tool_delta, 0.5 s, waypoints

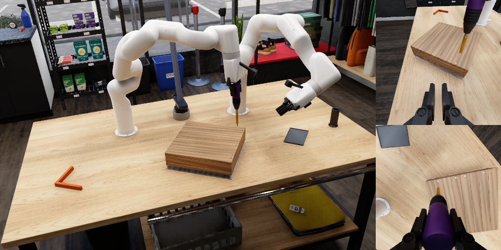R 176 627 1427, 12 99 -3, -51 3 -86, 36. L 381 717 1377, -83 54 -15, -18 0 98, 11. Camera 946, -3 49 87, 100 6 0

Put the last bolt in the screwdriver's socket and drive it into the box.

R517466514497497500464 L485495452499500500500
